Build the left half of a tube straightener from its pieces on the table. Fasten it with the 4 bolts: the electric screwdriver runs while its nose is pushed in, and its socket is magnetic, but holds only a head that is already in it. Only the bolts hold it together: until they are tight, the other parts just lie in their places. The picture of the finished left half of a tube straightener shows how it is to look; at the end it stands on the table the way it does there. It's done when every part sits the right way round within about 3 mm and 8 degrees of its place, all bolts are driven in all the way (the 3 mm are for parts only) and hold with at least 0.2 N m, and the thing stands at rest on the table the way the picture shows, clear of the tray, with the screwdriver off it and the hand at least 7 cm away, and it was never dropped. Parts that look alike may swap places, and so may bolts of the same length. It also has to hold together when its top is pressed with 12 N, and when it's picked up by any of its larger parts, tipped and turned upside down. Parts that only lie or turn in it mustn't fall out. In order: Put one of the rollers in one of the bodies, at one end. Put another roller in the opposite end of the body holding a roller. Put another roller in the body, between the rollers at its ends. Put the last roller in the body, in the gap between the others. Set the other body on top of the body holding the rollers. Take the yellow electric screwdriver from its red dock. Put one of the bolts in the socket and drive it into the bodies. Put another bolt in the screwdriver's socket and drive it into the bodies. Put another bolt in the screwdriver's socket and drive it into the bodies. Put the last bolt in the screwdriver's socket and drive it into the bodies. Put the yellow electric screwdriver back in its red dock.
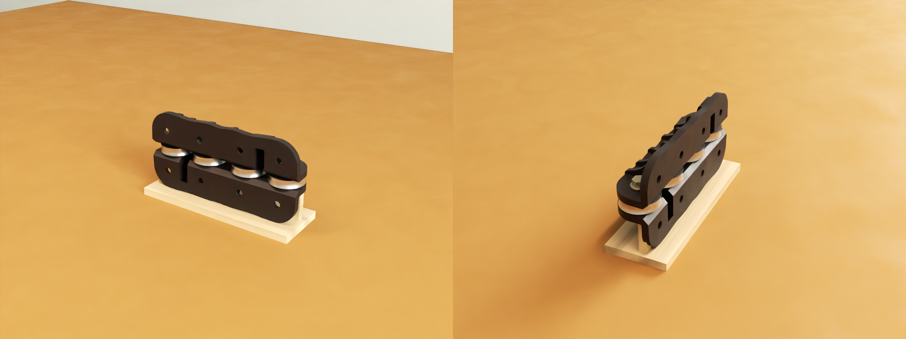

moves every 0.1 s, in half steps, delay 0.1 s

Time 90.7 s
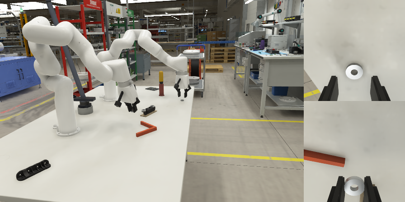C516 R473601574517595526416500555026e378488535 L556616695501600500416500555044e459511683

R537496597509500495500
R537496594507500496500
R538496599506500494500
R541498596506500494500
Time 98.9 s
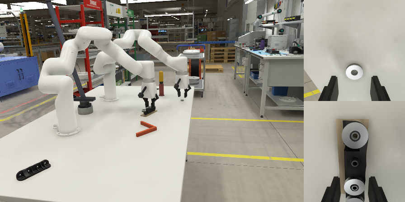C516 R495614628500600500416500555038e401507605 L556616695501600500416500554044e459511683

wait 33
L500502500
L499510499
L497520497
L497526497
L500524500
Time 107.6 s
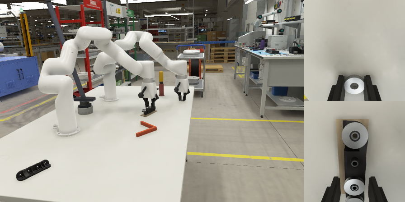C516 R495614628500600500416500555038e401507605 L555622694500600500416500554026e461513682

R499468499 L500468500e489488500
R496446493500502500500 L496440496
R491430484499508501482e475470474 L488426487497500503500
R477436461499524501500 L471428467494500503500
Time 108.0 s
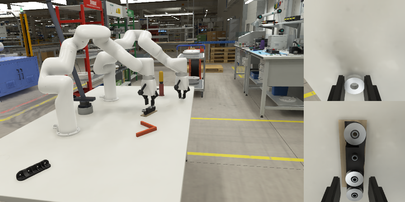C516 R494608628501600500417500555038e400504603 L554616694500600500416500554026e458510683

R459456437500538500500 L449448446491500508500
R448474419500546500500e450458448 L434472428490502510500e453466503
R444482418500548500500 L431486427488500508500
R440490416500550503500e445474456 L426496425488500508500
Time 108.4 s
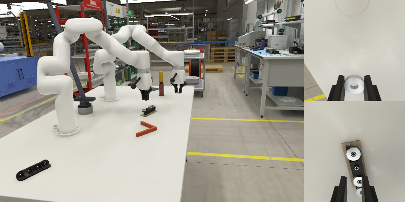C516 R487597616501600500433501574020e390495593 L545604683497600494416501555026e449502685

R440488414499552501500 L426494419488500508500
R440488416497550503500 L427492417488500508500
R441488415497550503500 L426492419487500510500
R443484411499550501500 L427490417486502508500e466482513
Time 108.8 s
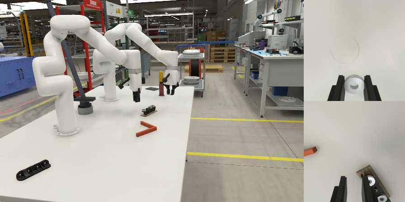C516 R474594598501600500464500593020e376492587 L529603666491599486416500554026e440496688

R443482414500550500500 L428492422488502508500
R443484411501552501500 L427494420487500510500
R447486415501550501500 L431494422488500508500
R446490411499552501500 L427496420486500508500
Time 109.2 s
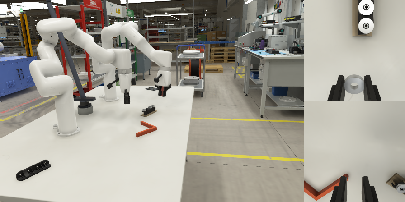C516 R462591579501600500500500600020e361498593 L514601649485596477416500555026e434492691

R444494415499550501500e468538530 L428494422486500508500
R444496415499548501500 L431496427488500508500
R441498415499550501500 L434498428488500508500
R441498415499550501500e498534535 L446516441491500505500
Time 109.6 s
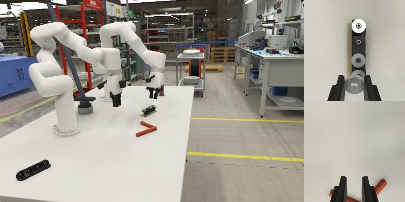C516 R450589561500600500537500593020e353507600 L499600632479592468416500555026e430490693

R441498412500550503500 L468534461493500504500
R441500412500550500500 L481540480
R440504411499552501500e537516533 L496530493497498500500e501510477
R443504411499550501500 L501516499
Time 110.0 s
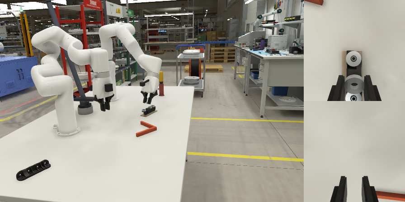C516 R437589542500600501569499573020e354514608 L490606623476590464417500555026e429492689

R443506408499550501500
R443508408499550501500e579478508
R443508411499550501500
R443510411499550501500
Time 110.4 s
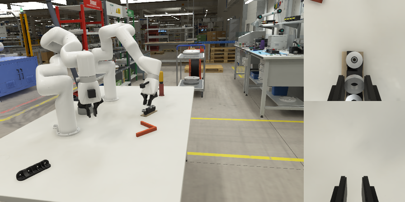C516 R425591523500600501590499543020e368512611 L490608622476590463416500555026e429493687

R444512409497552503500e585450458
R446512411496550501500
R446512411497550500500
R446512411499550501500e557446412
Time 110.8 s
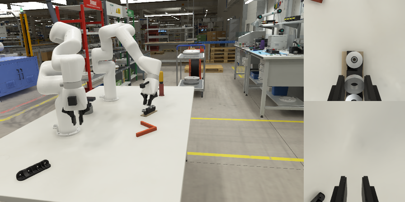C516 R413593505500600501600500507020e386501603 L490608623476590463416500555026e429493687

R446512414497550503500
R443510411497550503500
R444508412497550500500e511464398
R448514417497546500500
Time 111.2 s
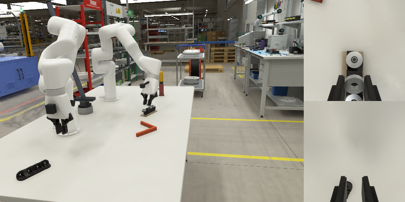C516 R401596487500600501595500470020e397491582 L490608623476590463416500555026e429493687

R455524427497538503500
R470538448497526503500
R485548470499514501500
R495544486497506500500
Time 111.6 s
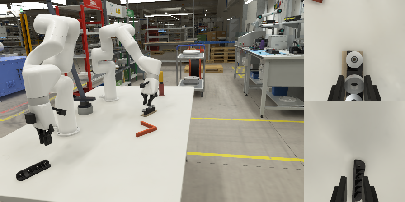C516 R392601472500600501583500444020e394485562 L490608623476590463416500555026e429493687

R499532493497502500500
R501516499
hold
hold
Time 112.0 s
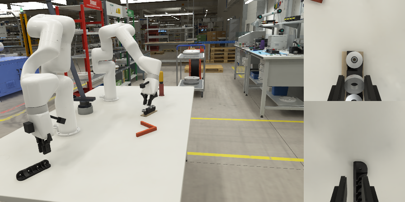C516 R391608470500600501581500442020e391485554 L490608623476590463416500555026e429493687

hold
hold
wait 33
L501506501
L503512503500502500500
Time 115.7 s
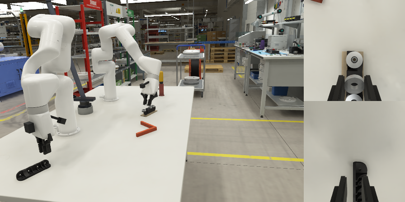C516 R391608470500600500581500442020e391485554 L490608623476590463416500555026e429493687

L503514503
L503512500
L500512500
L500510500
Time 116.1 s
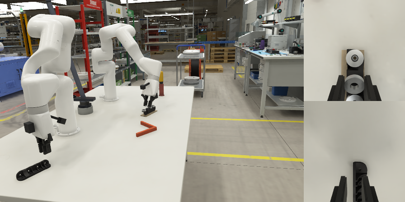C516 R391608470500600500581500442020e391485554 L491611623476590463417500555026e430494685

L500510500
L497508500
L496504498
L499502499
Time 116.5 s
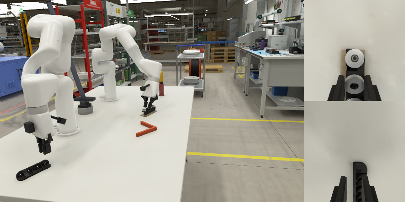C516 R391608470500600500581500442020e391485554 L491613623476590463417500555026e431494684

L497500497
hold
L497500497503500497500
L497498494509500495500
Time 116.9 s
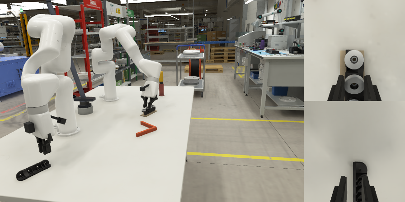C516 R391608470500600500581500442020e391485554 L490613622476590463417500555026e431494684

L496498496517500489500
L497500497524500485500
L499502496529500481500
L499502496530500480500
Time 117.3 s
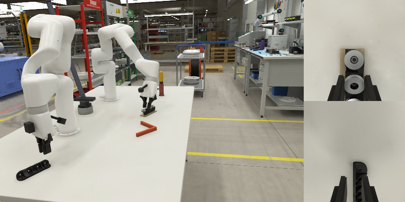C516 R391608470500600500581500442020e391485554 L490612622482595474417500555026e428494684

L499504496527500479500
L499504496525500482500e470512474
L499504499520500486500
L499504499516500491500
